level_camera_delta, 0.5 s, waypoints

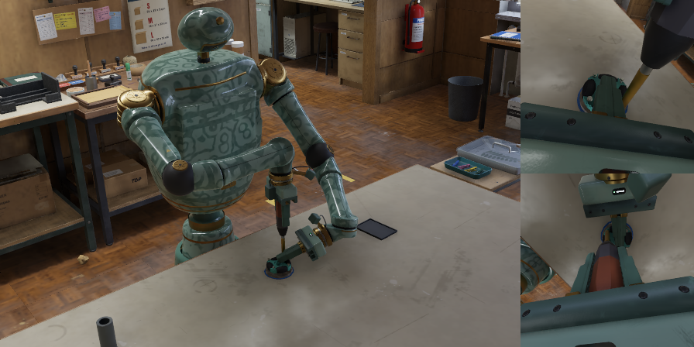R 25 880 1616, 0 100 0, 39 0 -92, 31. L 17 992 1587, -90 33 -27, -28 1 96, 0. Base. Camera 1797, -2 41 91, 100 4 0

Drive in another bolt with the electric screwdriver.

R477481493500500500490 L500502500501500499501 B500500500
